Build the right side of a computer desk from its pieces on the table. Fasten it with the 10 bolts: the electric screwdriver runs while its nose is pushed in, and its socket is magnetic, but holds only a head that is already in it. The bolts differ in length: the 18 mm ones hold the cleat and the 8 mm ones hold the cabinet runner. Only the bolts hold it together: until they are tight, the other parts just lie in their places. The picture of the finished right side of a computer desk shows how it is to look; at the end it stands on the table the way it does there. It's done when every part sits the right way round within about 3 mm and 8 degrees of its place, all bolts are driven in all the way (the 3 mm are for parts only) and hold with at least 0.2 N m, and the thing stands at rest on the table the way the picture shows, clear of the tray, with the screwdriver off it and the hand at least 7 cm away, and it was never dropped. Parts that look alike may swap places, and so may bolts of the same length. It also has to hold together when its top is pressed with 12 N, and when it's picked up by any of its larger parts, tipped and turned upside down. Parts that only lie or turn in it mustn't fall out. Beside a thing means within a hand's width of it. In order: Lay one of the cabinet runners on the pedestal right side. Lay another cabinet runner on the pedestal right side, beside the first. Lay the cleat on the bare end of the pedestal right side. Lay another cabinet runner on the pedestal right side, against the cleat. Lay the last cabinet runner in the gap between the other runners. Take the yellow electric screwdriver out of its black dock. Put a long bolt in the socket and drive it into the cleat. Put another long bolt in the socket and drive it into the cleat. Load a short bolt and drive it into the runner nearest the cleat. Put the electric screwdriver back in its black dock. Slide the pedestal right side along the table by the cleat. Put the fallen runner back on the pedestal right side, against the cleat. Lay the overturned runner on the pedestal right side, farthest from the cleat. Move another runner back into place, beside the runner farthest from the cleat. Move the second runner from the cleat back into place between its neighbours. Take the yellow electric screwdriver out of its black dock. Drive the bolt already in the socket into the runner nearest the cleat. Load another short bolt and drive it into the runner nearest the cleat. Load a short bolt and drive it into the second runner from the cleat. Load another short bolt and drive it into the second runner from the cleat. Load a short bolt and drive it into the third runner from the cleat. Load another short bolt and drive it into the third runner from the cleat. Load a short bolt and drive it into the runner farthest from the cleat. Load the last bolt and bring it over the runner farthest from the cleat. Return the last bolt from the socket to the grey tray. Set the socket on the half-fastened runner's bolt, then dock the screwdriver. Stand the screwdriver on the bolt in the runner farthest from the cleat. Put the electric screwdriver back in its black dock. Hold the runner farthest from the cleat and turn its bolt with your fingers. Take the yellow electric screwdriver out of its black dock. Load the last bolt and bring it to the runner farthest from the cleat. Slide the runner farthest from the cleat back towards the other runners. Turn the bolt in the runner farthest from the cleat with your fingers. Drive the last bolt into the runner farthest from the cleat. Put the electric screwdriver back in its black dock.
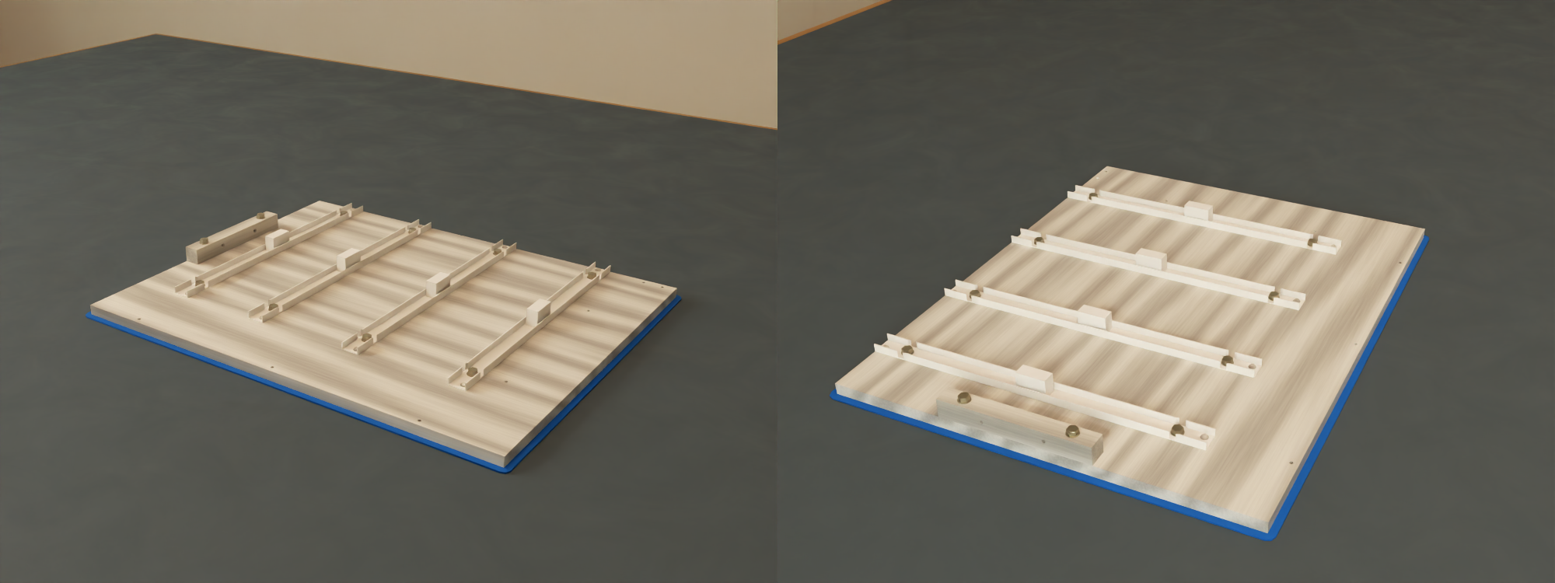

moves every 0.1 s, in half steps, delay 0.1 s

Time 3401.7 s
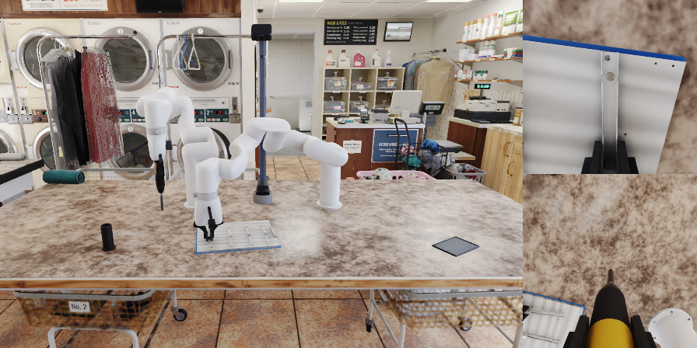C516 R394597604501600500458500591035e393538711 L448650563500600501404500472011e514570645

hold
hold
hold
hold
hold
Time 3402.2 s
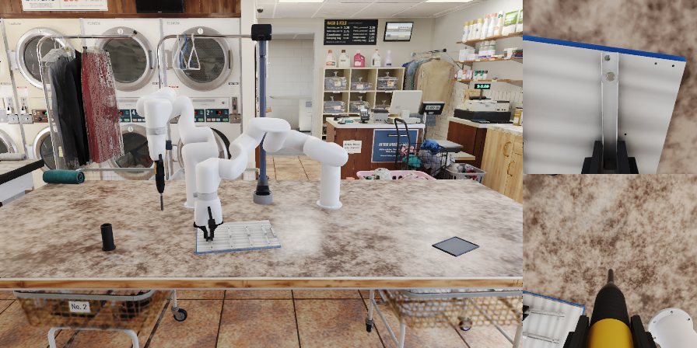C516 R394597604501600500458500591035e393538711 L448650563500600501404500472011e514570645

hold
hold
hold
hold
hold
